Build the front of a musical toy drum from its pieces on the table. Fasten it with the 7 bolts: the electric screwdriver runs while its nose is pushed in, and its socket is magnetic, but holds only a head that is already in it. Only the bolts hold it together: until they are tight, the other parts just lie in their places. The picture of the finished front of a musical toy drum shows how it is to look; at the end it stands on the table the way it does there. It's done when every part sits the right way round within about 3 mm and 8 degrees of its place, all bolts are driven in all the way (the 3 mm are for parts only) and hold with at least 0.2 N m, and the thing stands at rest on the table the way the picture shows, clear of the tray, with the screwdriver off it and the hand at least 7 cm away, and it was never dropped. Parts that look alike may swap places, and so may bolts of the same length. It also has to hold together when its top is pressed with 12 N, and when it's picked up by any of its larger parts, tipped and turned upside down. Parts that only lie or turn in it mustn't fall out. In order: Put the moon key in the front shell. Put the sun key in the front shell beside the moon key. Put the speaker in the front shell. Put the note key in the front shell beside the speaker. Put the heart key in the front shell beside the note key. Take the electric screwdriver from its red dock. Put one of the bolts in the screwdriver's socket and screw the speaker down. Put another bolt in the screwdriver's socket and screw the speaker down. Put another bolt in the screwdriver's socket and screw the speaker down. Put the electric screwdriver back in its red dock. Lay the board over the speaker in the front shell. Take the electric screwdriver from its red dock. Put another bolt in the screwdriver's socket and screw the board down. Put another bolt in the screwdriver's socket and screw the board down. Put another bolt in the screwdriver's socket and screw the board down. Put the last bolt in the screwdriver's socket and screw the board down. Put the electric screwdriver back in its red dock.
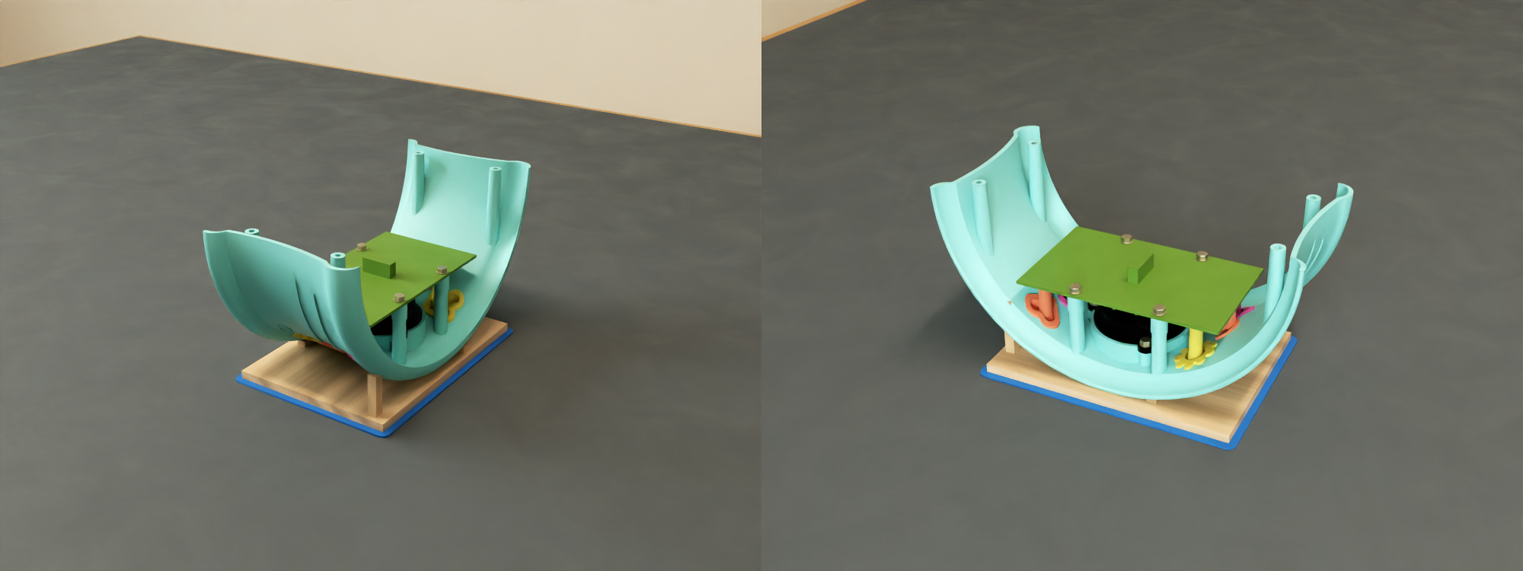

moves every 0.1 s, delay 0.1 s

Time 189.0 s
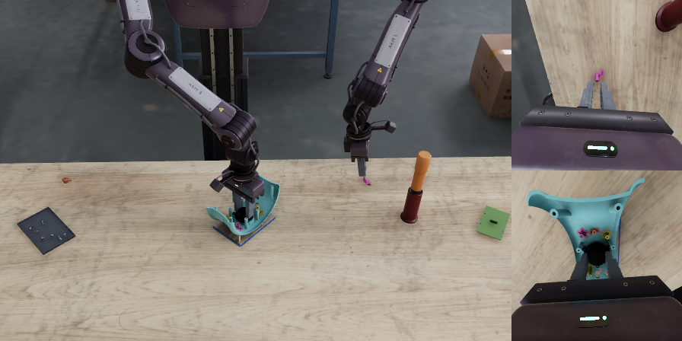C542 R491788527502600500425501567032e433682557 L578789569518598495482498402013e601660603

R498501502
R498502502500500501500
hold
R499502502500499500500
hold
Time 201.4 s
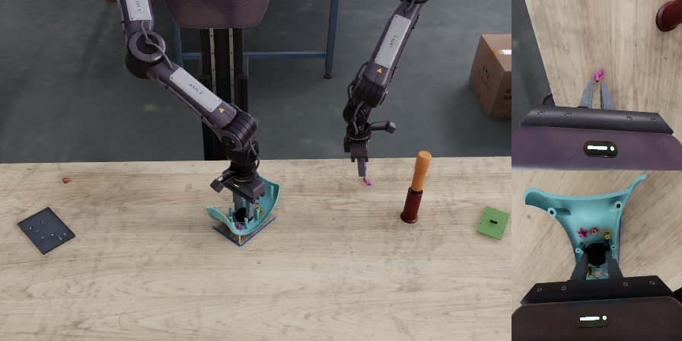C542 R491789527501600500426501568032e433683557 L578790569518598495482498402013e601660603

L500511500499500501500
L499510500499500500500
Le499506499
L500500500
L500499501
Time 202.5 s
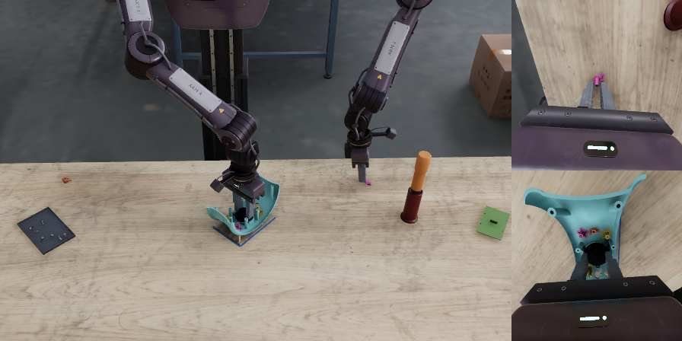C542 R491789527501600500426501568032e432683557 L579795568517598494483497402013e600663601

hold
hold
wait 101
R500499500500500500515
R500499500500500500507
hold
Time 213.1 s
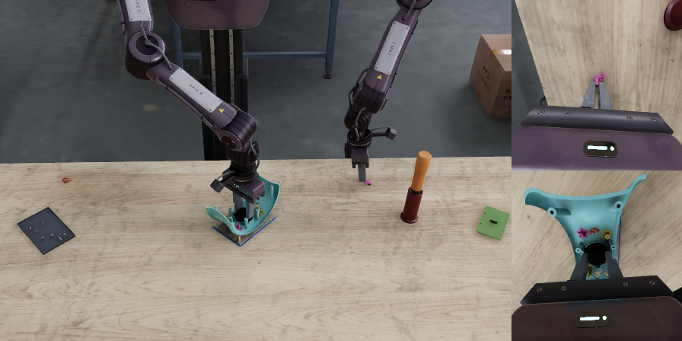C542 R491789527501600500426501568032e433683557 L579795568517598494483497402006e600663601

hold
L499498501
R498494502 L499493501
R497487502e496491494 L499487500500501500500
R497479502 L495477499501504500500
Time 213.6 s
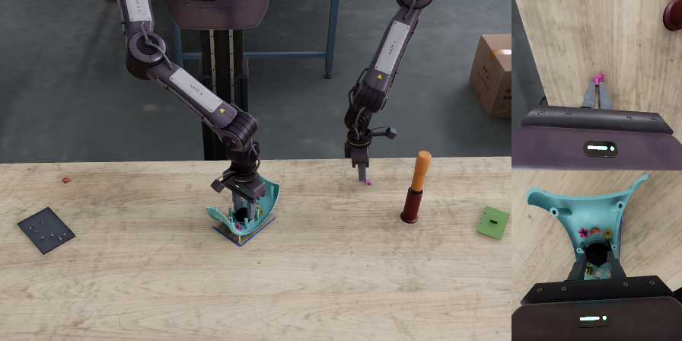C542 R492788527501600500426501567039e432683557 L579794568517598494483497402006e600663602

R497474503 L490468497503509500500
R491470505500501500500 L483461494506515499500
R481469508501503500497 L476458492508520499500
R466482511502506500507 L474457492509521499500
R454498514503508500505 L473456492510522499500
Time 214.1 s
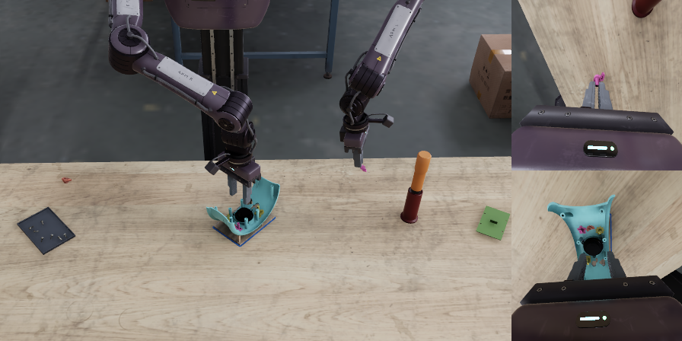C542 R486773529501600500429501570039e417676551 L571774565516599498458505410006e602656605

R451505515503509501500 L473457492510523499500
R452505514502509501506 L472459491510523499500
R454506516502509501500 L467470488510524500500e483493455
R453506517503509501504e460499512 L460482486511524500500e473488442
R450507517503508500500 L457490484510523501500e465484439
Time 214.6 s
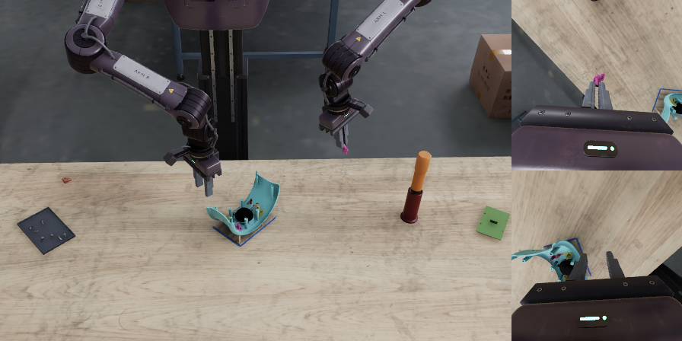C542 R460776537500600504441497581030e393677556 L554755559519598508424520439006e594653585

R449508517503508500500 L455496484510522502500e459482442
R449508518503509501500 L455498484509522502500e456488450
R451505516502509501496 L453498482509522504500e452489456
R451505516502508501500 L453499482509521504500e449491461
R452505515502509500500 L452498482509521504500e444490466
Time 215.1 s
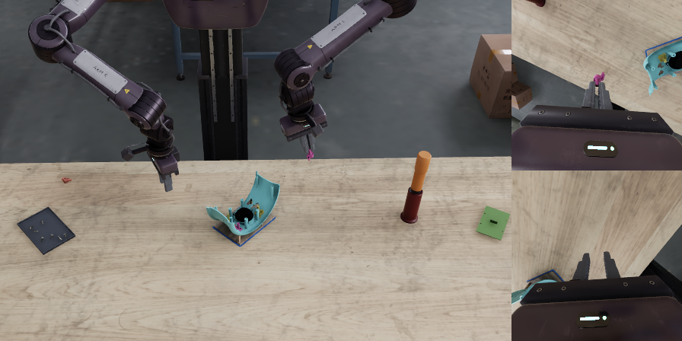C542 R432780546500600509456492589026e371674568 L530753549520596518405524480006e569645559

R454505516503509500500 L453499482509521504500
R455505517503509501496 L454501481509521505500
R454505516502509501500 L457509483510523506500e444508483
R453505516502508501500 L463519485511525506500
R452505515502508501500 L476531490511524507500
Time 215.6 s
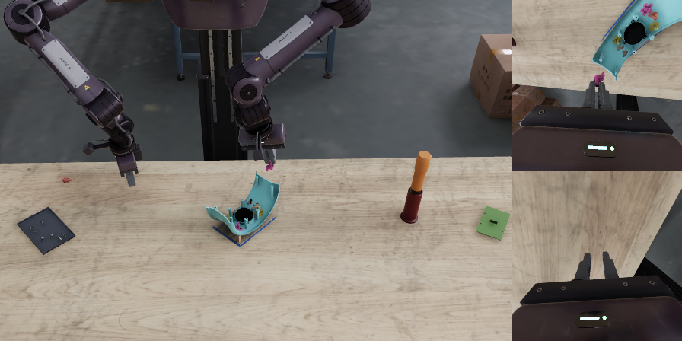C542 R406782554502599513472488595022e357669583 L505755539522593528404515525006e539647548

R452505516502509500496 L489539497509521507500
R455504516502509500500 L498538500506516505500
R457504517502509501500 L502535502504511503500
R457505516502509501500 L502532502502506502500
R458506514502508501497 L502528503e492527504
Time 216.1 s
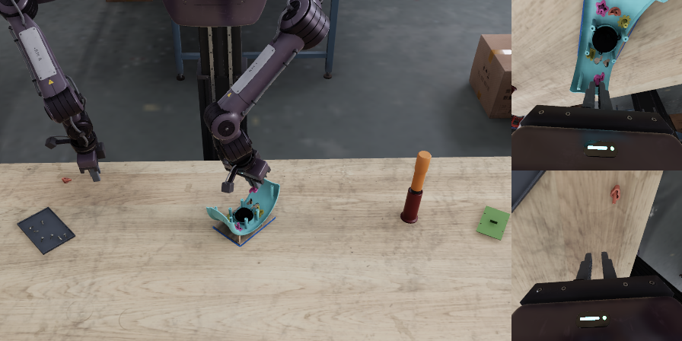C542 R381786563503599517488484598018e348664596 L500775537524591534416501555006e524662549

R465505511502506501500e494499509 L502520502
R473503509502505500500 L501511501
R480502506501504500500 L501504500
R484503507501503501500
R491501504 L501499502
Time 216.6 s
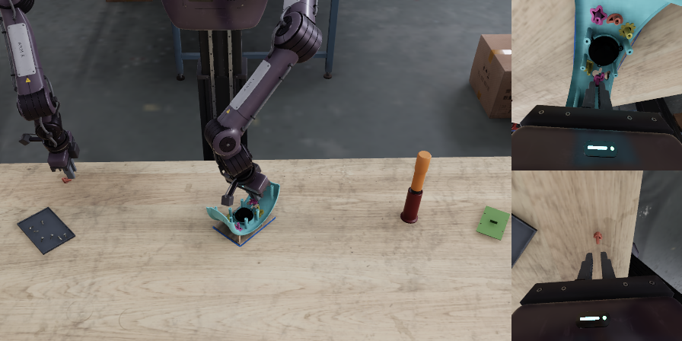C542 R364789568505598520498480598015e346663600 L499783538523591534417501555006e524668550

hold
hold
hold
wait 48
L502500501
L503502500
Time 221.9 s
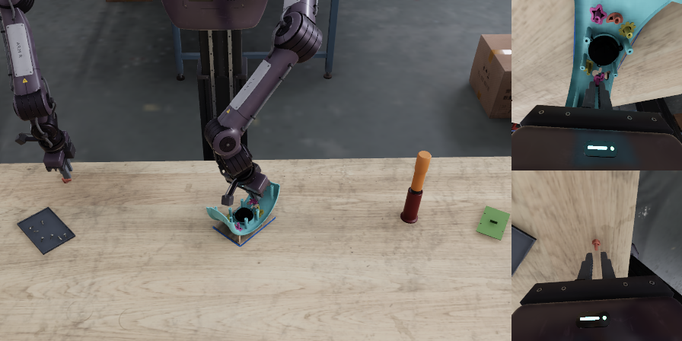C542 R362789568504598520499480598015e346663600 L499783538523591534417501555006e524668550

L505505499499499501500
L504505499
L503504500499500501500e500508503
L502503501
L503502501
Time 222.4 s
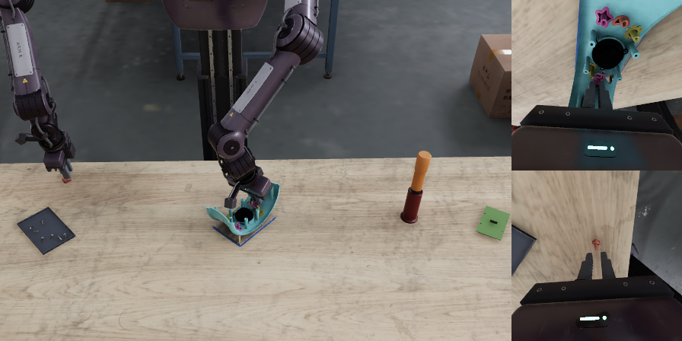C542 R362789568504598520499480598015e346663600 L501785537522592533416500555006e525670551

hold
L501500502
L500500503
L499500504
L500500503
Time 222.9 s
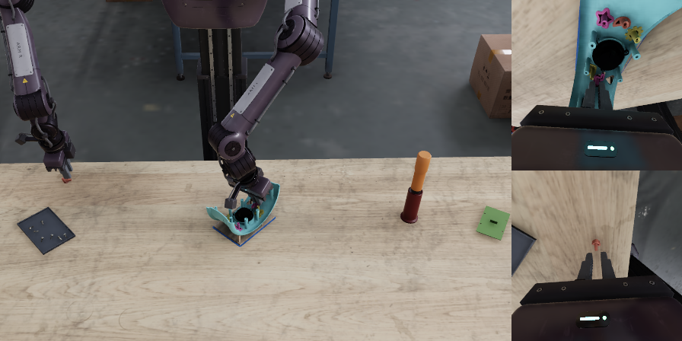C542 R362789568504598520499480598015e346663600 L501786537522592533416501555006e525670551

L503500501
hold
L502500501
L501500502
L500499503
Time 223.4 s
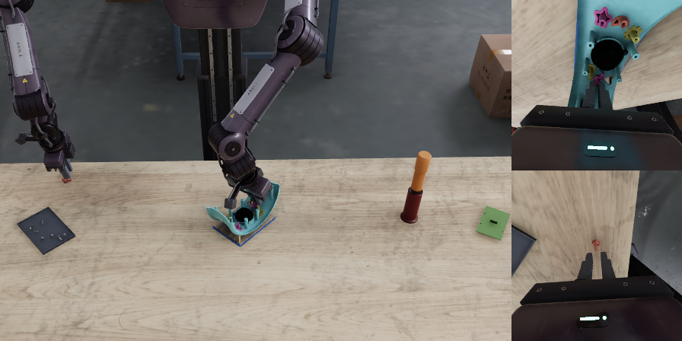C542 R362789568504598520499480598015e346663600 L501786537522592533416500555006e525670551

L501499502
L503499501
L504499500
hold
L502499501
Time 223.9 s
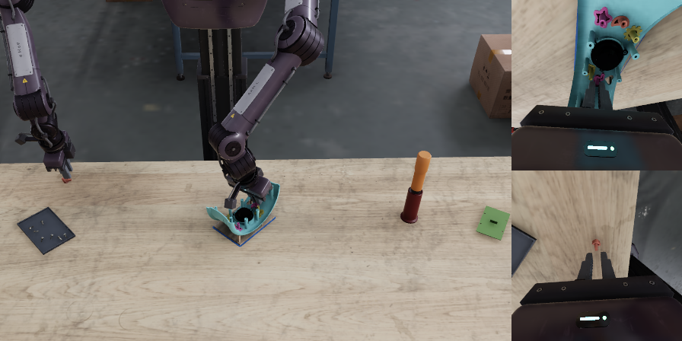C542 R362789568504598520499480598015e346663600 L501786537522592533416500555006e525670551

L500499502
L501500501
hold
L502501500
hold
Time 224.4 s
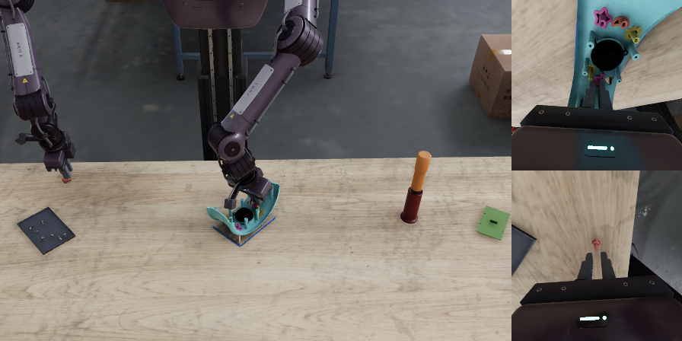C542 R362789568504598520499480598015e346663600 L501786537522592533416500555006e524671551

hold
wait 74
R501500501
R502504502499500500500
R502509503499499501500
R501513503498498501500
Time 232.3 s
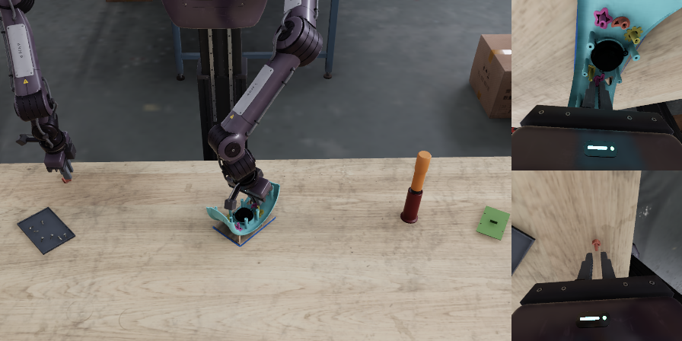C542 R363791568504598519499481598015e346663600 L501787537522592534416500555006e524671551

R501513502
R502510503
R502506503
R501503503
hold
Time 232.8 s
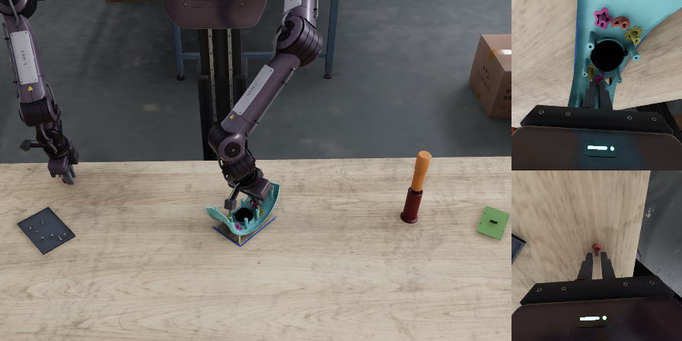C542 R363797569503598518498482598015e348666598 L501787537522592534416500555006e524671551

R501500501
hold
hold
R501499501500500501485
hold
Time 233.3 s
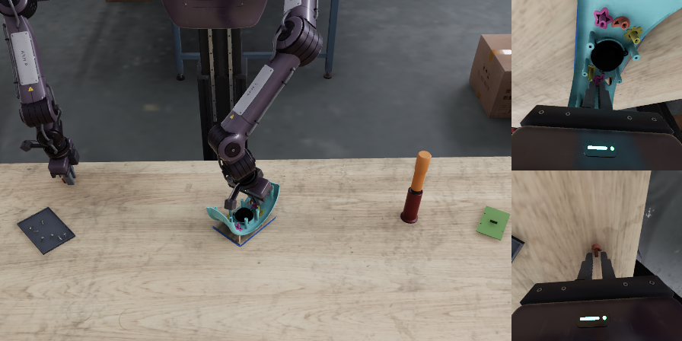C542 R363797570503598518498482598015e348666598 L501787537522592534416500555006e524671551

hold
hold
hold
hold
hold
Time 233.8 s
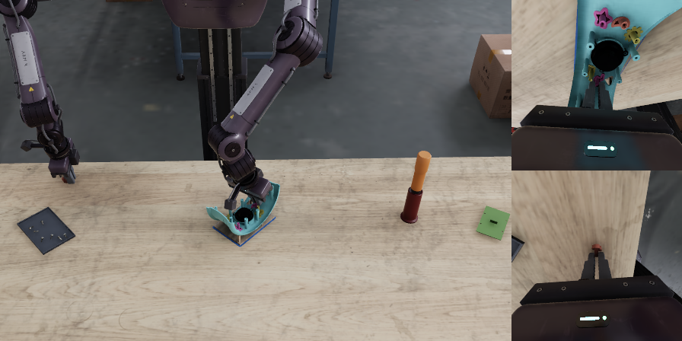C542 R363797569503598518498482598006e348666598 L501787537522592534416500555006e524671551

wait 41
L501500500
L501501500
hold
hold
L502500500500500500514
L502500500500500500507
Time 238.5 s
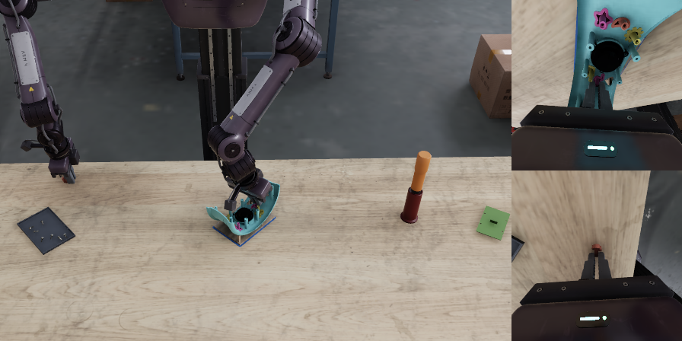C542 R363797570503598518498482598006e348666598 L501787537522591534416500555006e524671551

hold
hold
L500499501499500500500
L500499501
R500496501 L501496501
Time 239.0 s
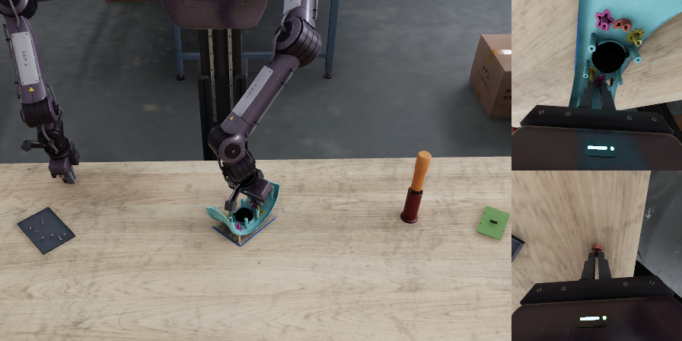C542 R363797569503598518498482598006e348666598 L501787536522592533416500555013e524671551

R500491500 L501490502
R506487497499498496500 L501482502
R517486494499496491500 L501474502
R530488489498492484500 L506466502499496499503
R541493485497489477500 L515462501497490498500
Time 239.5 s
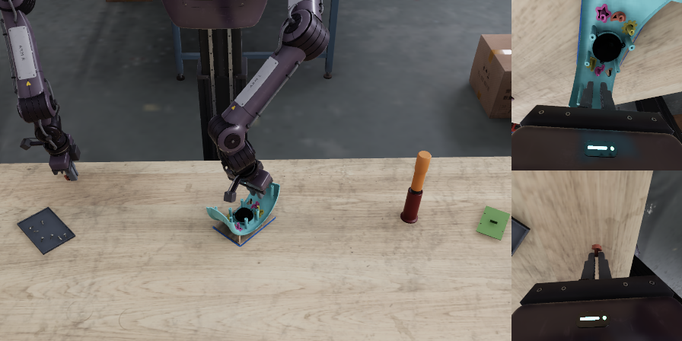C542 R368792567511598517491484598006e347664599 L501778537522592533416501554013e528666550

R548495483496487472500 L522460500495484497508
R551494481496487471500 L526458500493480497500
R550493481496487471500 L527457501492478496504e541467507
R548495482496487472500 L528456501493477496500
R541497484496488475500 L528456501493477496505e534466513
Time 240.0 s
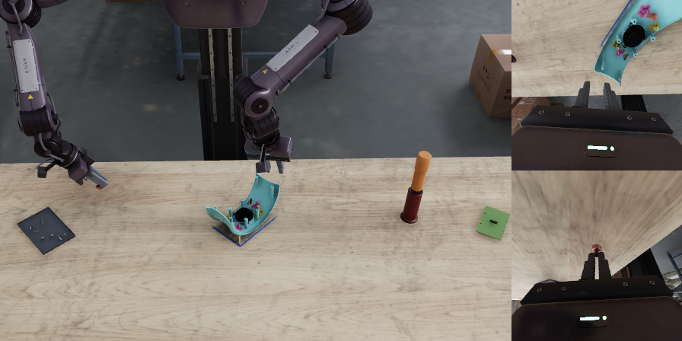C542 R396789556559578520461506592006e353672589 L515753536516595527402512517025e555646552

R534498488497490479500e523521473 L528458500492476495500e529463516
R525502493498493485500 L531463499492476496505
R514510498499496492500 L538471500493475496500
R507512500 L544479500493474497505e535489526
R504510501 L547488500494475498500
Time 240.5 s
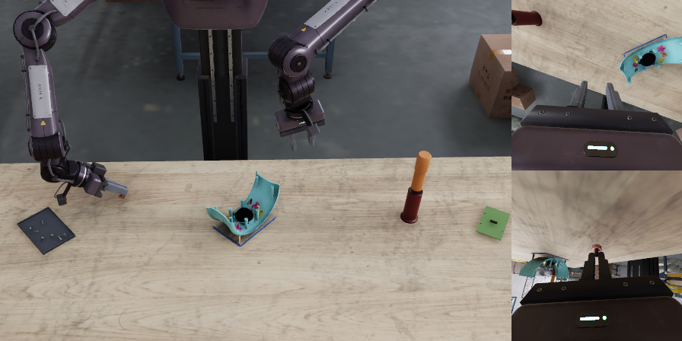C542 R408792552573563525454519587006e364681580 L533735535512597520407518468040e575633565

R502505501 L549493499494476498504
L550497497494476498500
R500500501 L550499497494476498503
L550500499494476498500
L550501500494476499503
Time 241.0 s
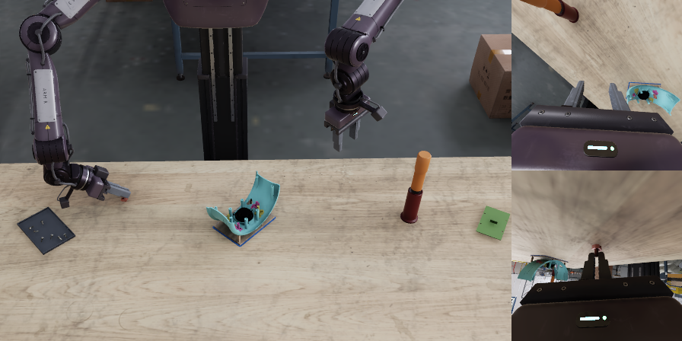C542 R408794552573563525454519587006e365682580 L561733534507599513432514428047e592635582

L552502499495476500500
L552503498495476500500
L550502498495476500500
L548500499495476501503
L546499500496477501500
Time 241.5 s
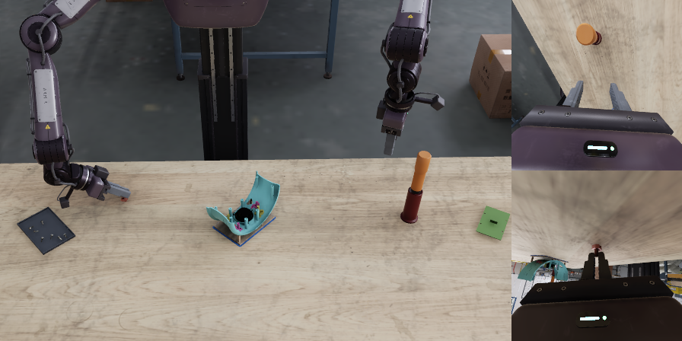C542 R408794552573563525454519587006e365682580 L589735532501600506472506404053e600641597

L541499501496480500500
L534499499497484500500
L525499499497488500500e500498500
Re499502499 L516499500498492500500
L508499501499496500500e499499499
